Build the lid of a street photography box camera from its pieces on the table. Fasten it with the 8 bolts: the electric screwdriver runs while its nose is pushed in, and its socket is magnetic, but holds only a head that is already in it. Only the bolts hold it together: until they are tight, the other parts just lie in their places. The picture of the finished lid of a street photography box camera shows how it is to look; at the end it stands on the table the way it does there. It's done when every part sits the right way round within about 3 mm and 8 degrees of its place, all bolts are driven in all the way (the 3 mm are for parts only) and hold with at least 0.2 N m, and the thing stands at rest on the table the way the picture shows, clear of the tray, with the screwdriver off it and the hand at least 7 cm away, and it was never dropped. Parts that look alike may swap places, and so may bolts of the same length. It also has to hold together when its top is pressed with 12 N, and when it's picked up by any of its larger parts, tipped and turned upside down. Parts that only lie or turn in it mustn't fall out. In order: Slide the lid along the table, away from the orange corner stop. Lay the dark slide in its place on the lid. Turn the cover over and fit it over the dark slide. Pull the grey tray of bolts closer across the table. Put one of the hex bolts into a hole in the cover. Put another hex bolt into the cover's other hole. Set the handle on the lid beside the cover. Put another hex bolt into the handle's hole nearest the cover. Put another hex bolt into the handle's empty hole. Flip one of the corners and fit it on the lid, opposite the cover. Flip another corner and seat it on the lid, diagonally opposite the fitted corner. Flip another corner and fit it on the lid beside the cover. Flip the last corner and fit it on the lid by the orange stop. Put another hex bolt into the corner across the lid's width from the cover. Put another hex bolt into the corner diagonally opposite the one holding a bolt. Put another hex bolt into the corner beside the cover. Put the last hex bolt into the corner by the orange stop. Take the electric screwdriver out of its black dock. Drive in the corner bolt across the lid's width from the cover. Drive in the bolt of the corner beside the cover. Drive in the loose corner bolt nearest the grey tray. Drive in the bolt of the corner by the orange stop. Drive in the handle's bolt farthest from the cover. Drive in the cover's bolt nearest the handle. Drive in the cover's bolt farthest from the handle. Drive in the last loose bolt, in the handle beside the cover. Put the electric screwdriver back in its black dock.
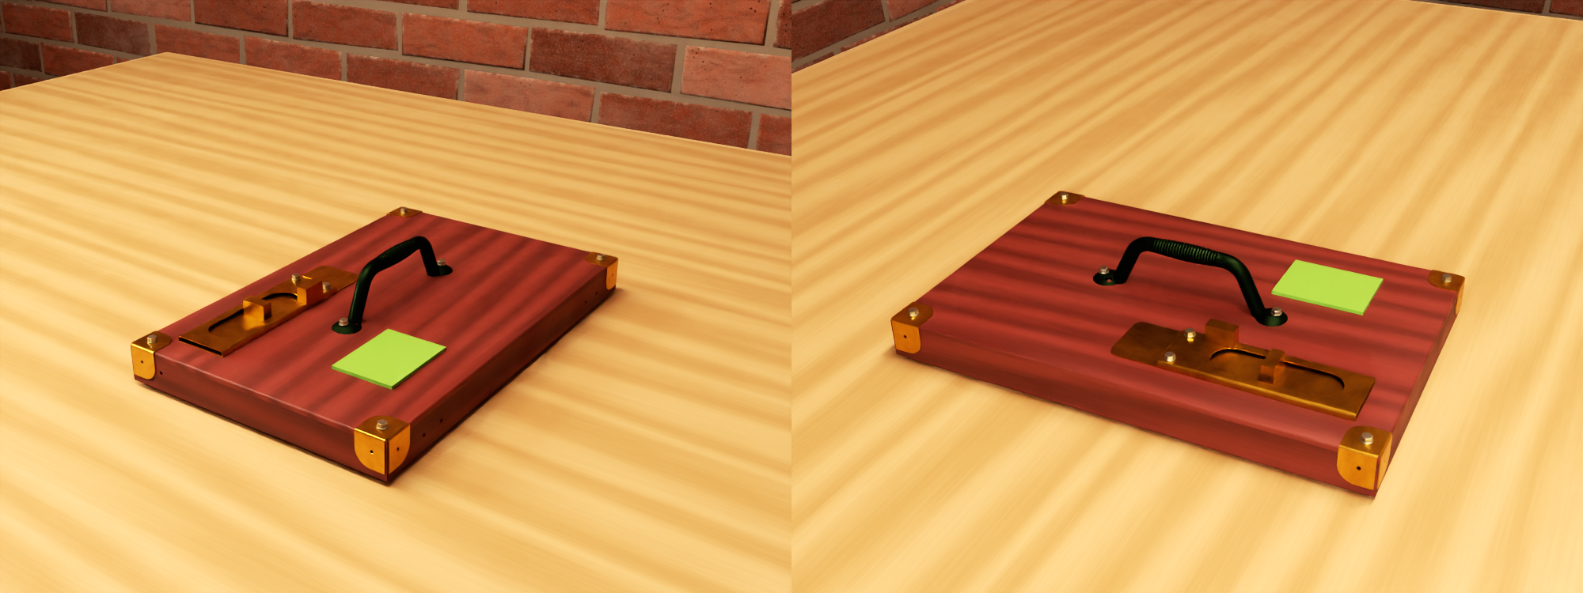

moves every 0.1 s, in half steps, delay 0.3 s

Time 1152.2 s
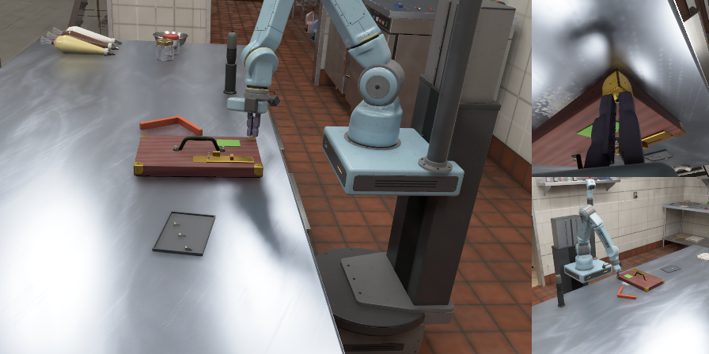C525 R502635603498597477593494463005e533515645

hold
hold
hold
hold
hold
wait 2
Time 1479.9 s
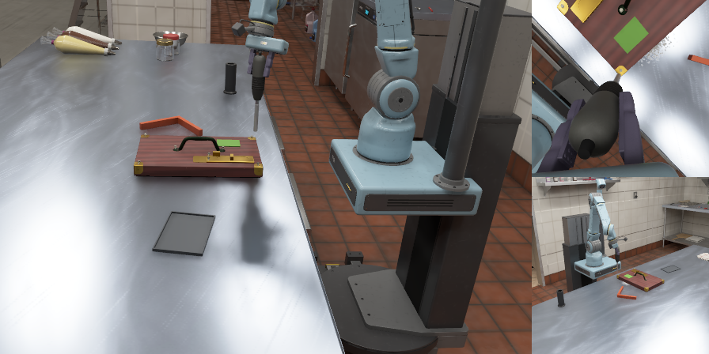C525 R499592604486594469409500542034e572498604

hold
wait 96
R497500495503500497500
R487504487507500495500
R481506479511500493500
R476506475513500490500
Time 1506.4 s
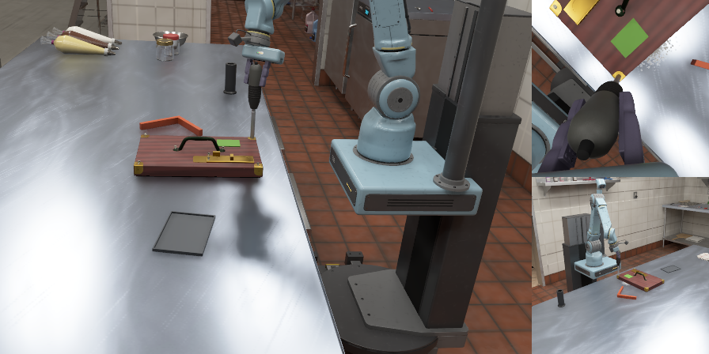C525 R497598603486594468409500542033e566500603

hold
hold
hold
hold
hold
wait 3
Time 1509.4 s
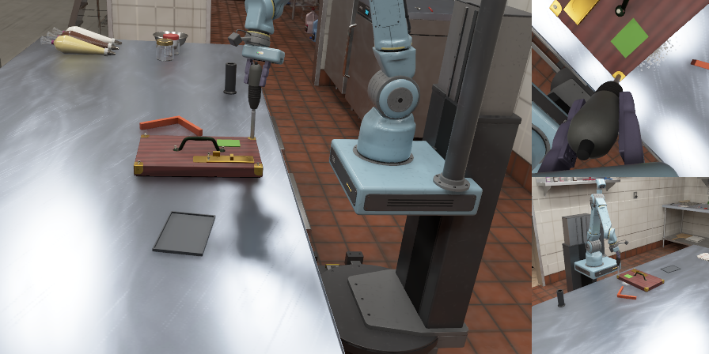C525 R497598603486594468409500542033e566500603

hold
hold
hold
hold
hold
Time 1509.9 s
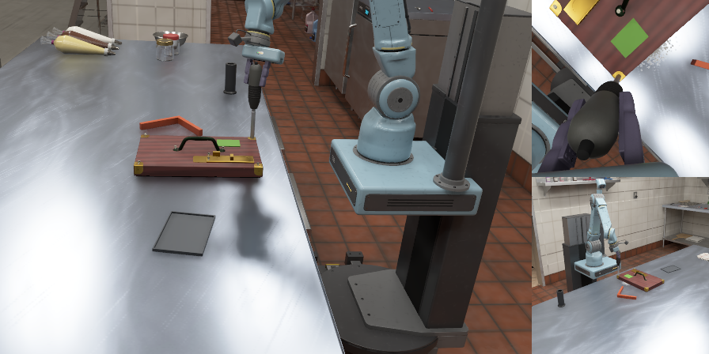C525 R497598603486594468409500542033e566500603

hold
hold
hold
hold
hold
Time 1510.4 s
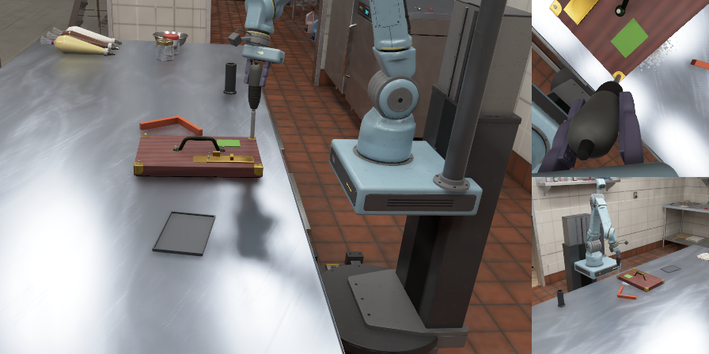C525 R497598603486594468409500542033e566500603

hold
hold
hold
hold
hold
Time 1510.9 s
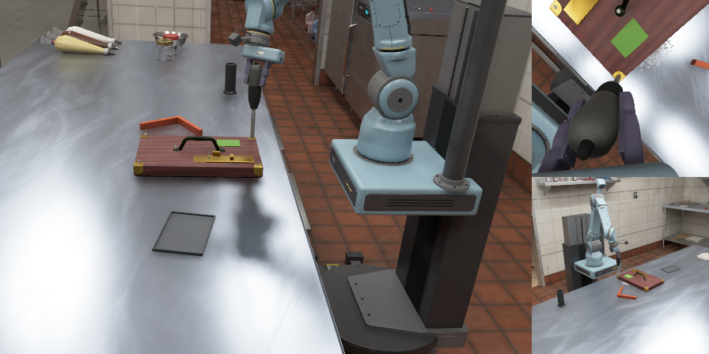C525 R497598603486594468409500542033e566500603

hold
hold
hold
hold
R500504497502500501500
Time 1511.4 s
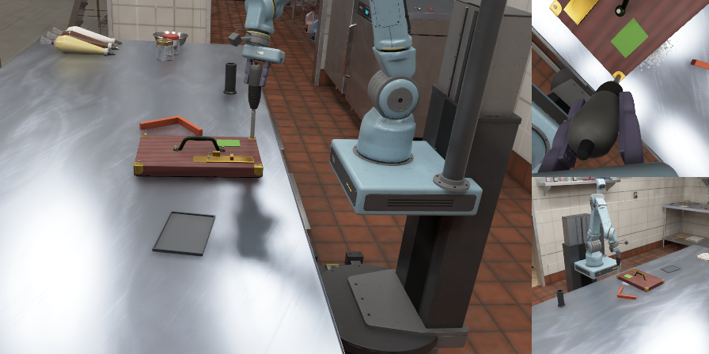C525 R497598603486594468409500542033e566500603

R499500494503500503500
R502500488509500502500
R502502481512500502500
R503504477513500503500
R503506474513500503500
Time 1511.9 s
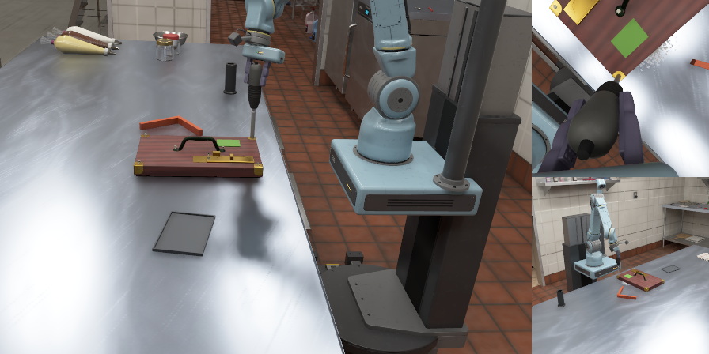C525 R497598602486594469409500541033e567499603

R503506474513500503500
R502506476512500502500
R502508478512500502500
R502508478512500502500
R504508480510498503500
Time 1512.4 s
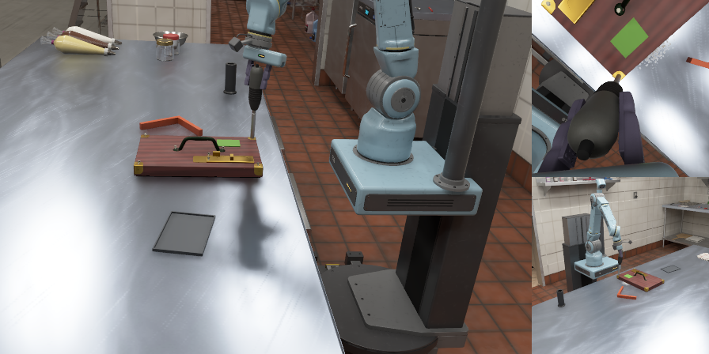C525 R498598597484597483409492541033e571499600

R504508480510498503500
R504508480513500503500
R502510481513500503500
R503510484510500503500
R501510486509498502500
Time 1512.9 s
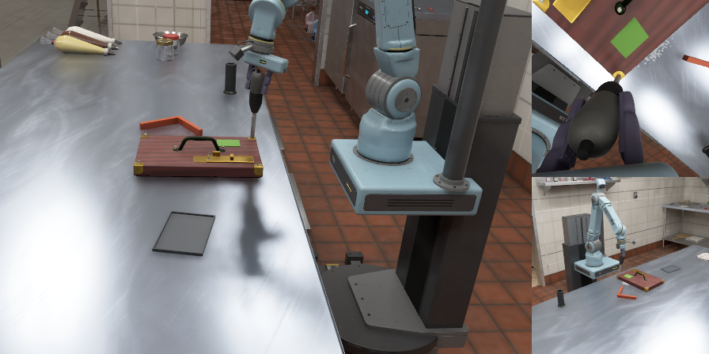C525 R498599592483598497409485539033e572499597

R500508487509498502500
R499508489509500502500
R499506492507500503500
R501500496506500502500
R501494498
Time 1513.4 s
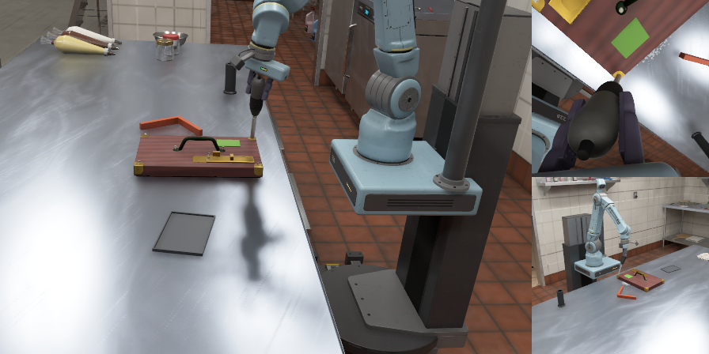C525 R499600587481598509409479537033e571499594

R500488500
R500478497
R498470496
R501462486493500499500
R504458473481500498500
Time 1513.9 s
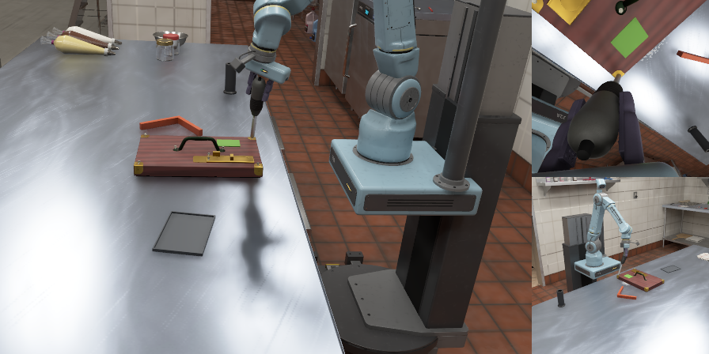C525 R499599586480597514410477537033e572499593

R511464452474500497500
R514474432468502495500
R515484422465502495500
R515492422464500497500
R513504433467498496500
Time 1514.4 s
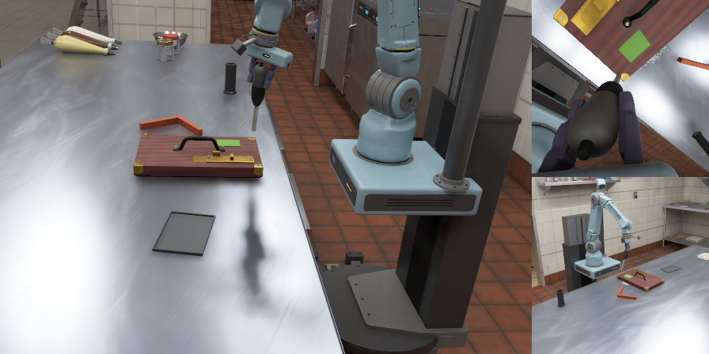C525 R500590579482598502410482539033e577498596

R512514450471498497500
R507522472481498498500
R503528490
R500522500
hold
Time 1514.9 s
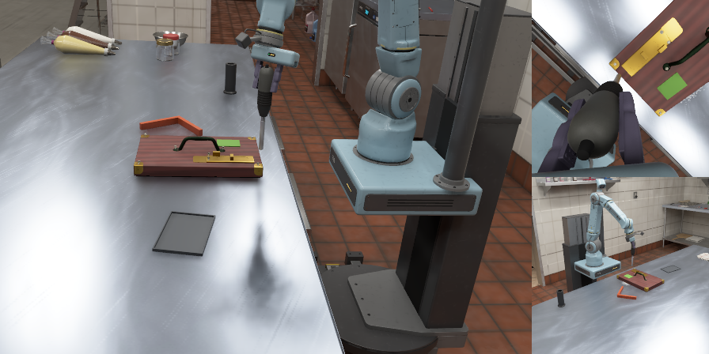C525 R503589561485595472409498542033e577498596

hold
hold
hold
hold
hold
hold
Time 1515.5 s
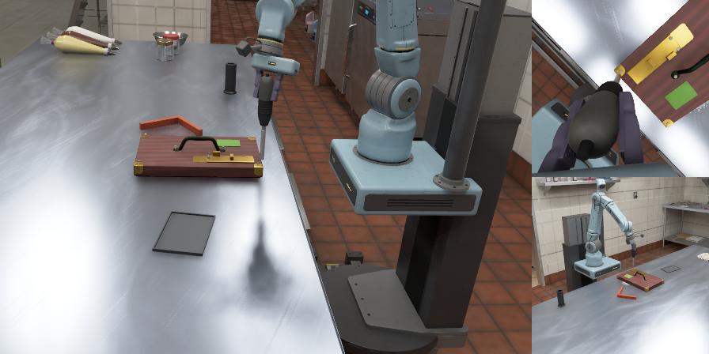C525 R504594559485594469409500542033e575498595

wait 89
R497498500498500499500
R489500501497500495500
R479502501494500488500
R470504502493500484500
R468506505493500484500
R478506505496500489500
R489504501498500493500
hold
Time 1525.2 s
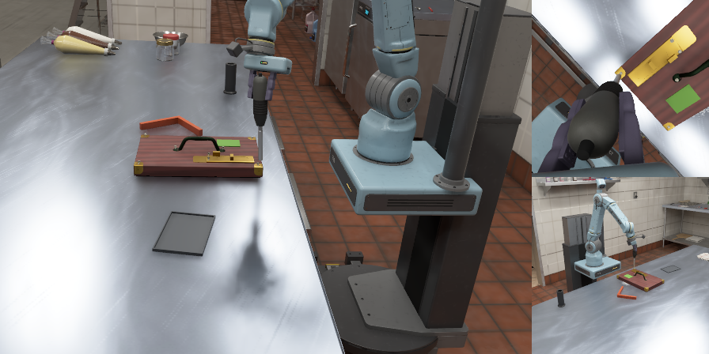C525 R500594560493594466409508542033e568500593

hold
hold
hold
hold
hold
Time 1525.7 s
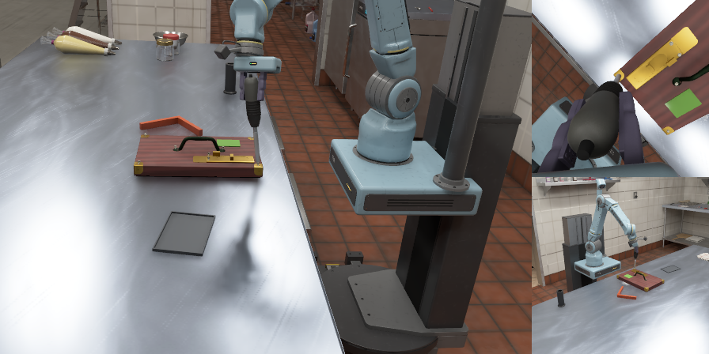C525 R496596560499593464410515541033e563501591

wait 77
R499504502
R499508502
R502510501
R502508501
R500510500
hold
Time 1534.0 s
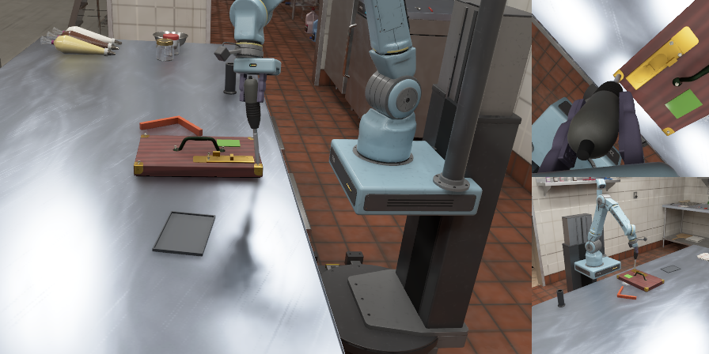C525 R496597560499593463410515541033e562502591

hold
hold
R500506500
R503508500
R507506498503500505500
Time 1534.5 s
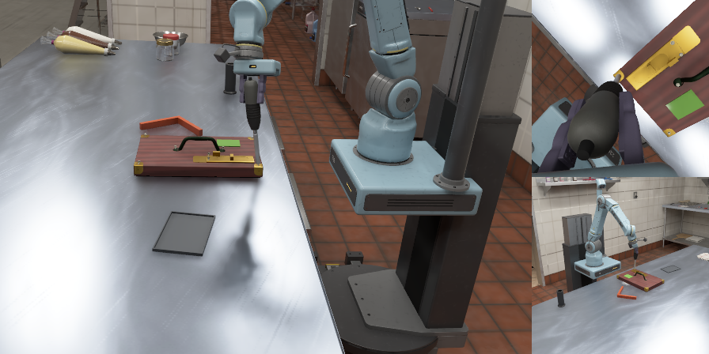C525 R496597560499593463410516541033e562502591

R514504496504500511500
R519504492507500513500
R522504492506500515500
R519506492506498515500
R516508493506500512500
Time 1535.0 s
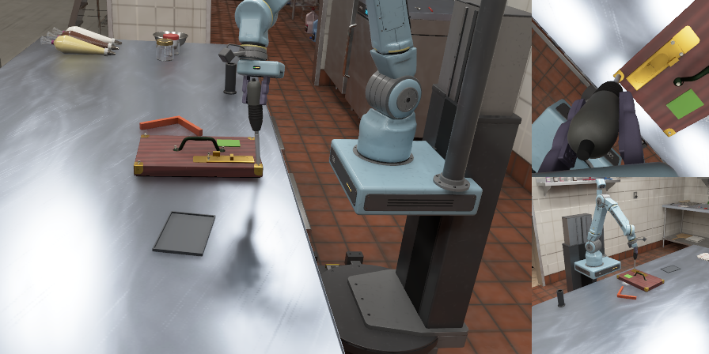C525 R498598560494593464410511542033e564501591

R509508495
hold
hold
hold
hold
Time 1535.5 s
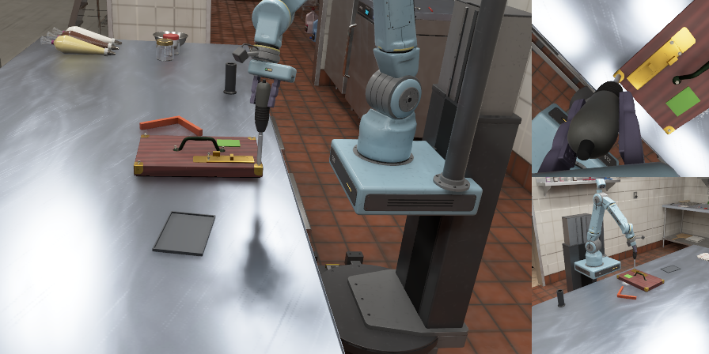C525 R502597558485594468409500542033e571499593

hold
hold
R501510498
hold
R501508498
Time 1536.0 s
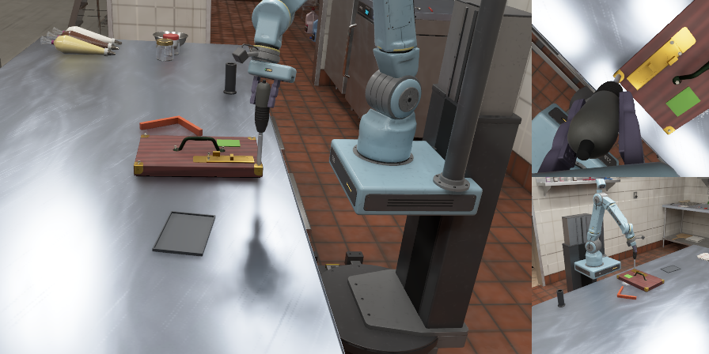C525 R502597558485594468409500542033e571499593

hold
hold
hold
R500508500
hold
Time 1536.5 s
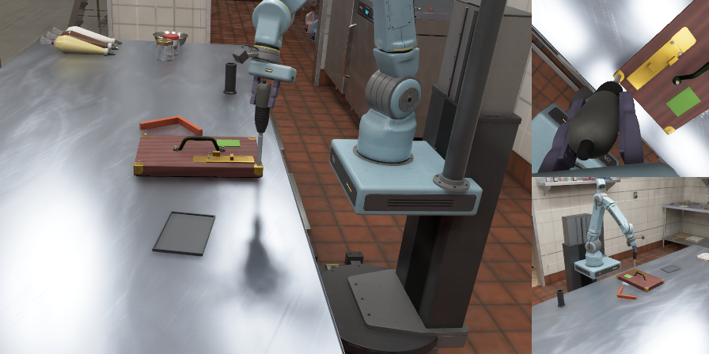C525 R502597558485594468409500542033e571499593

R501508498
R501508498
hold
hold
R501510498
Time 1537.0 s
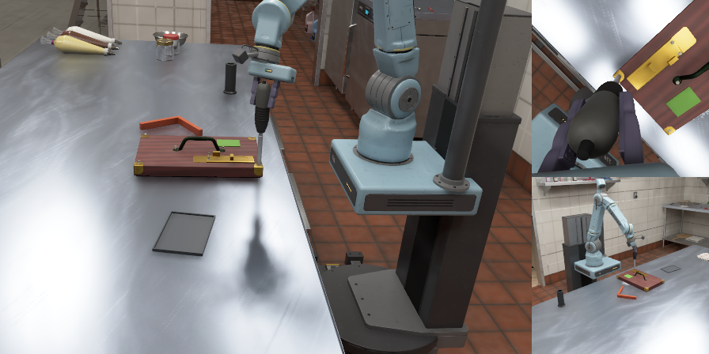C525 R502598558485594468409500542033e571499593

hold
R501508498
hold
hold
R500508500
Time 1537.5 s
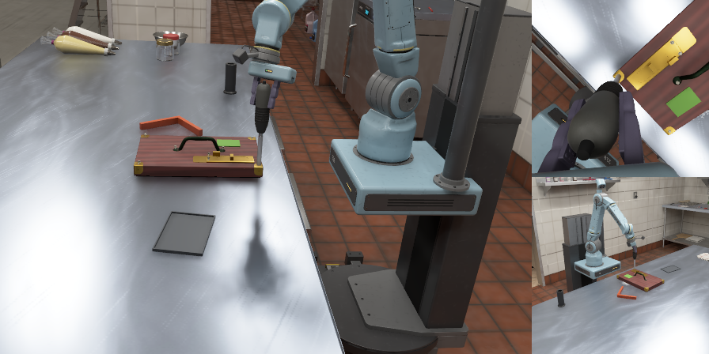C525 R502598558485594468409500542033e571499592

hold
hold
R501508498
hold
R501510498
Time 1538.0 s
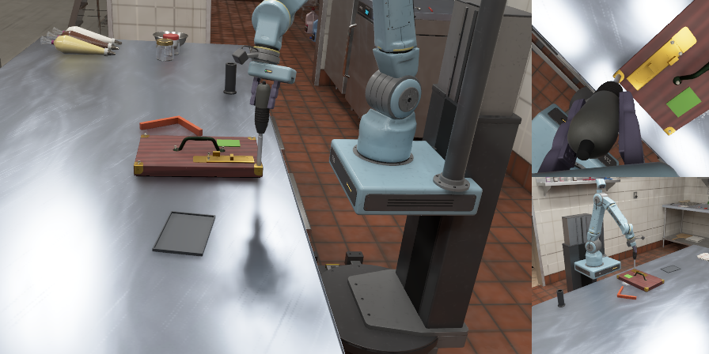C525 R502598558485594468409500542033e571499592

hold
R501508498
hold
hold
hold
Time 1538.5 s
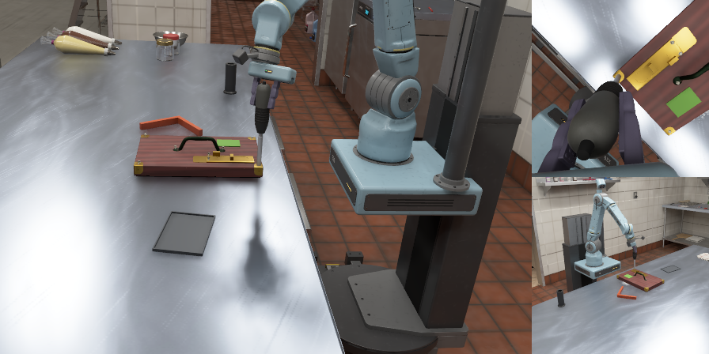C525 R502598558485594468409500542033e571499592

hold
hold
hold
hold
hold
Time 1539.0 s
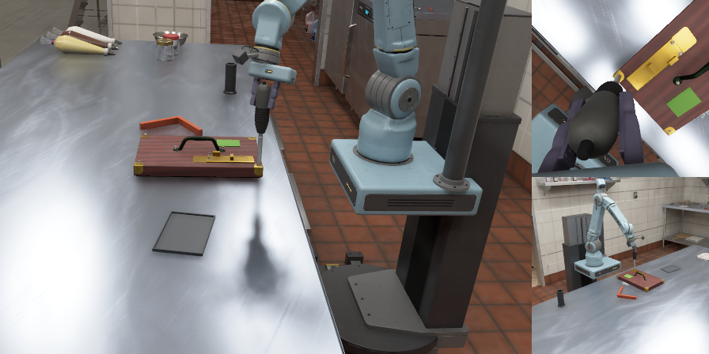C525 R502598558485594468409500542033e571499592

hold
hold
hold
hold
hold
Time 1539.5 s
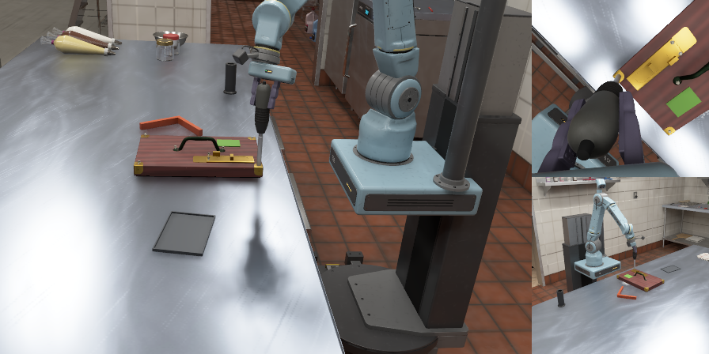C525 R502598558485594468409500542033e571499592

hold
hold
hold
hold
hold
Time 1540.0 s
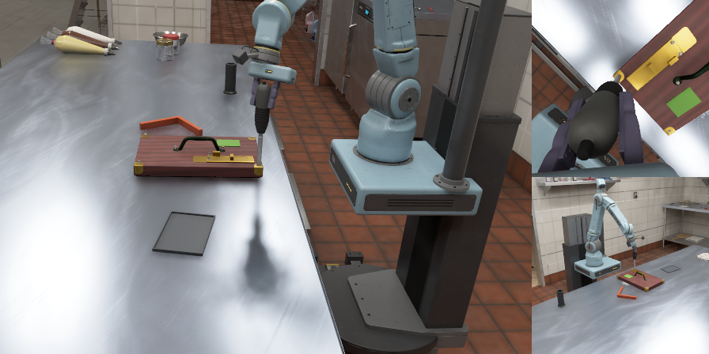C525 R502598558485594468409500542033e571499592

hold
hold
hold
hold
hold
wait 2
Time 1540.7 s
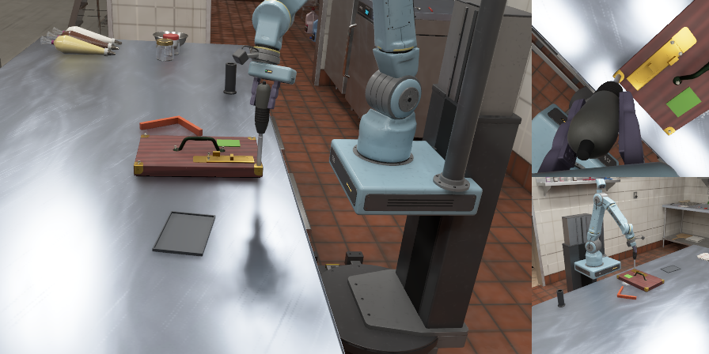C525 R502598558485594468409500542033e571499592

hold
hold
hold
hold
hold
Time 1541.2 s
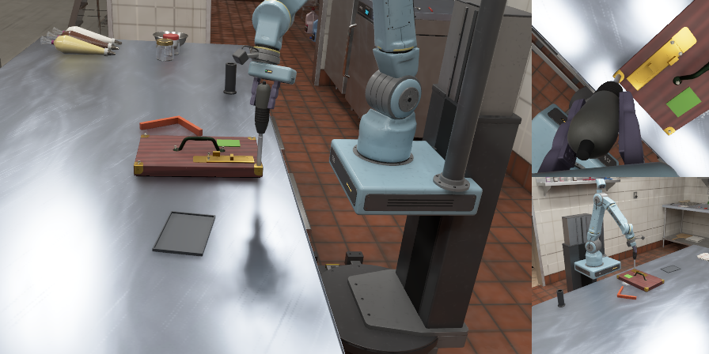C525 R502598558485594468409500542033e571499592

hold
hold
hold
hold
hold
hold
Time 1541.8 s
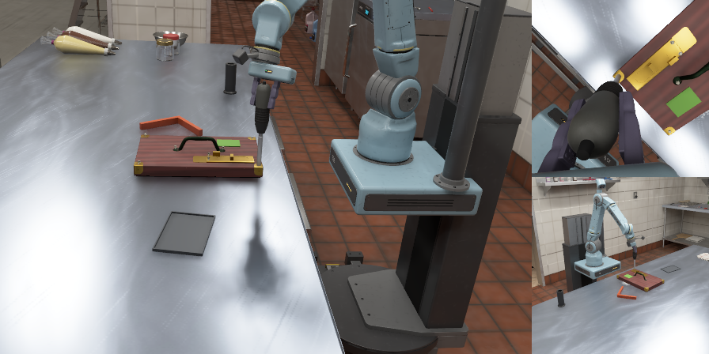C525 R502598558485594468409500542033e571499592

hold
hold
hold
hold
hold
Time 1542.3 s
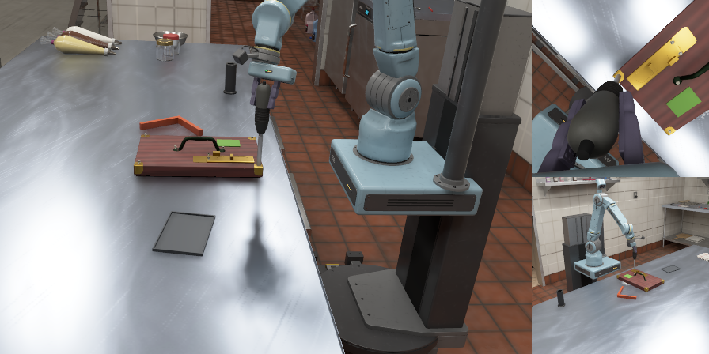C525 R502598558485594468409500542033e571499592

hold
hold
hold
hold
hold
hold
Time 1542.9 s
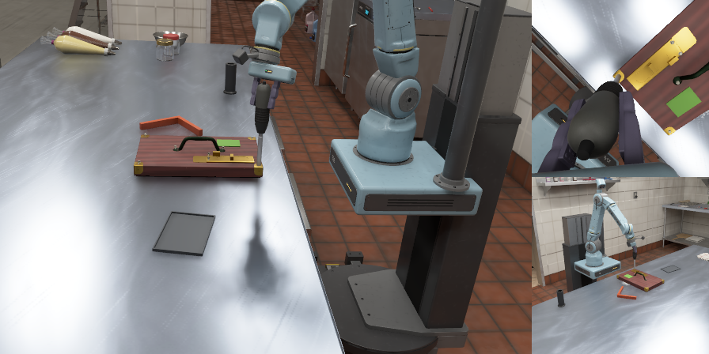C525 R502598558485594468409500542033e571499592

hold
hold
hold
hold
hold
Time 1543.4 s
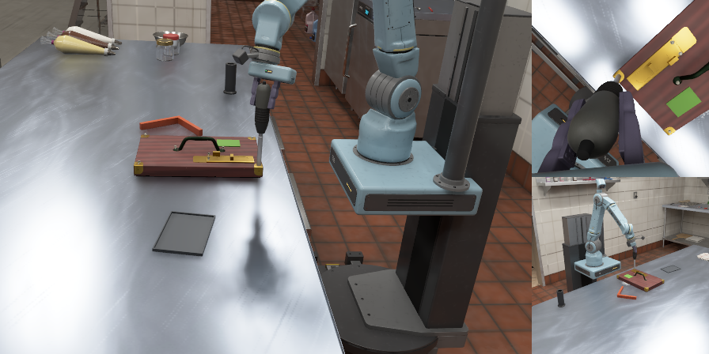C525 R502598558485594468409500542033e571499592

hold
hold
hold
hold
hold
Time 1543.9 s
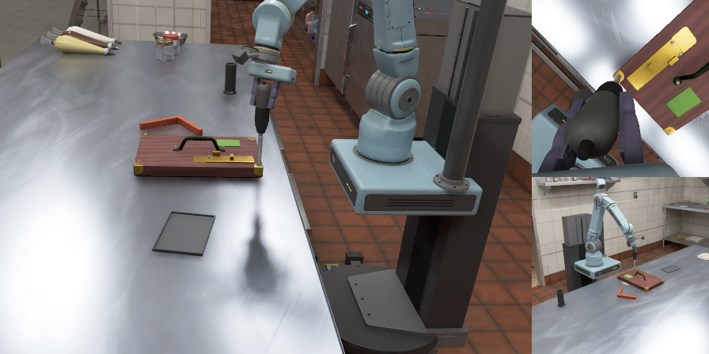C525 R502598558485594468409500542033e571499592

hold
hold
hold
hold
hold
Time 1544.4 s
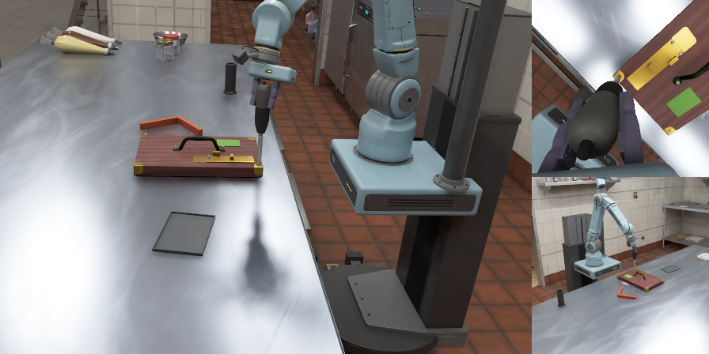C525 R502598558485594468409500542033e571499592

hold
hold
hold
hold
hold
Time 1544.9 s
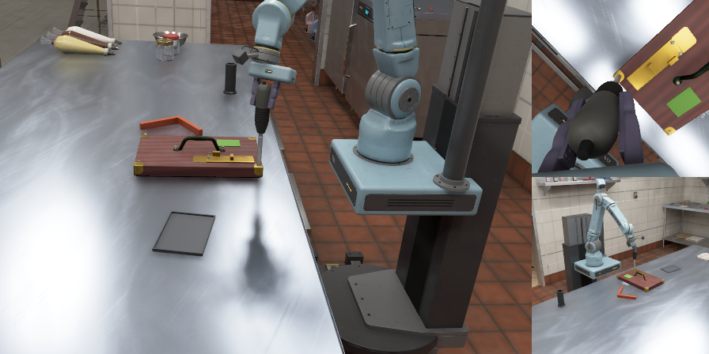C525 R502598558485594468409500542033e571499592

hold
hold
hold
hold
hold
R500504500
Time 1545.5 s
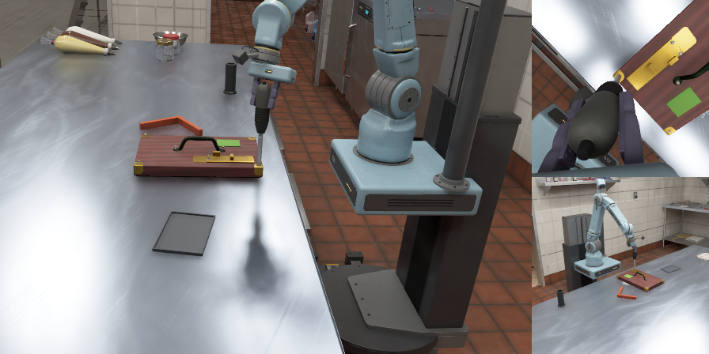C525 R502598558485594468409500542033e571499592

R497500500501500498500
R488502498502500491500
R480506496503498487500
R477508497501500486500
R478508498501500486500
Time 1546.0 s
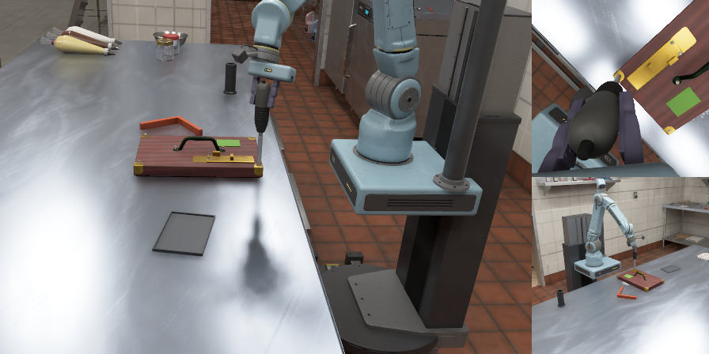C525 R502597558487594468409501542033e571499592

R478510498503500487500
R478512498503500487500
R480512499502500488500
R479512501503500487500
R480512499503500487500
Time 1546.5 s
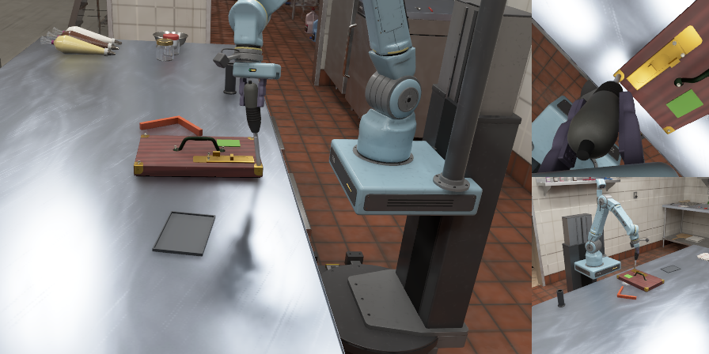C525 R496598557501595470410514542033e561502588

R480514499503500487500
R481514498503500487500
R481516498503500487500
R484514497502500488500
R486512499500500490500
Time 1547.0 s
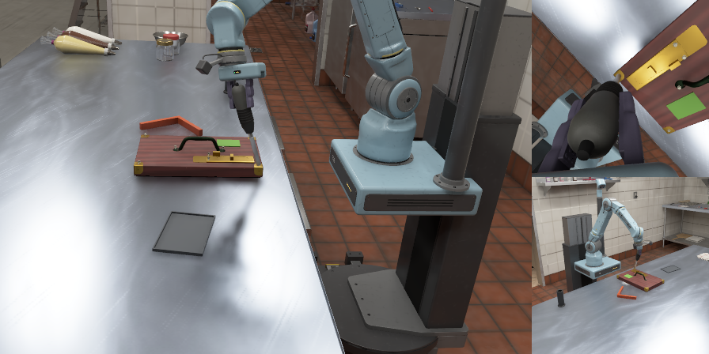C525 R491600557516594471413527542033e551507585

R490512500502500491500
R493512499502500491500
R493506499502500494500
R497502500501500496500
R500494500
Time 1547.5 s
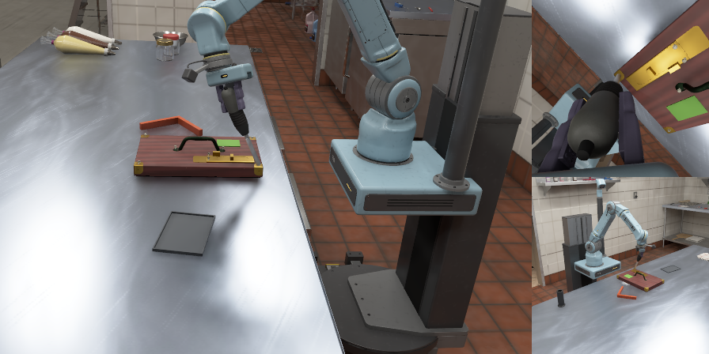C525 R487603557527592472417537542033e542512582

R501486498501498498500
R500476497
R494468501500500500500
R468468498500500510500
R438472494498498519500
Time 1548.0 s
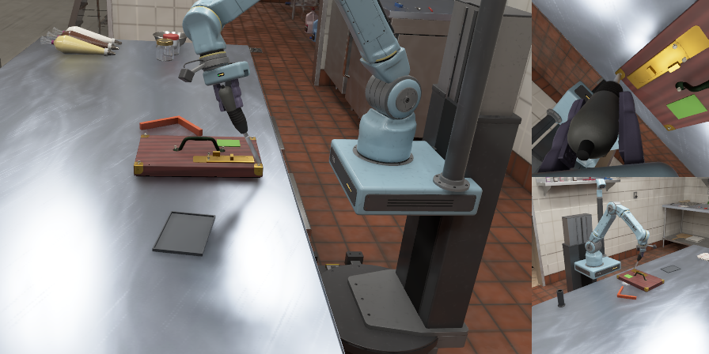C525 R486601556530592473418539542033e540513582

R414482489498498522500
R399486490498500524500
R394486491497500526500
R394486491497500526500
R395486490495500525500
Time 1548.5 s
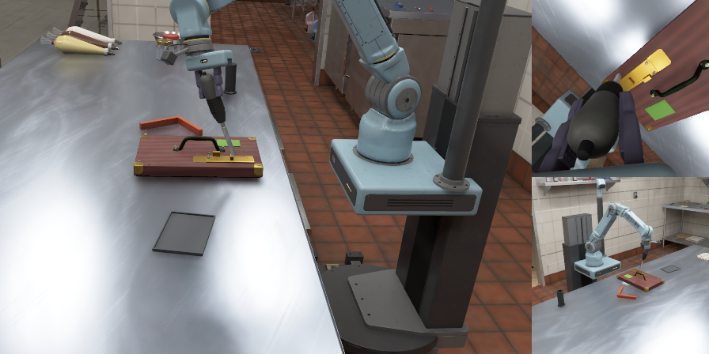C525 R471594555517595473413528541033e538515582

R396488488495500525500
R407494494497502523500
R424500495498502522500
R451508497497500516500
R480514499498500509500e491506508
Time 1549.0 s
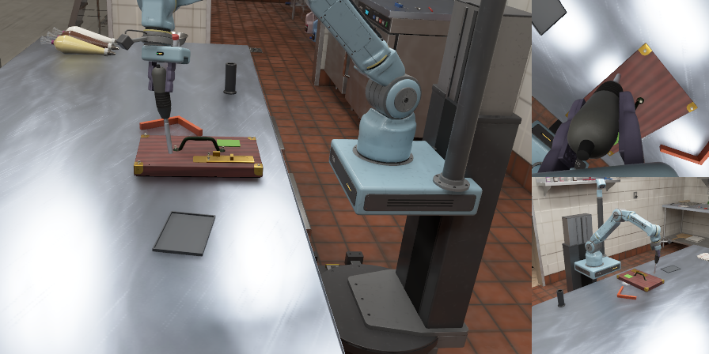C525 R442591552495595470409508541033e525525580

R496512502
hold
hold
hold
hold
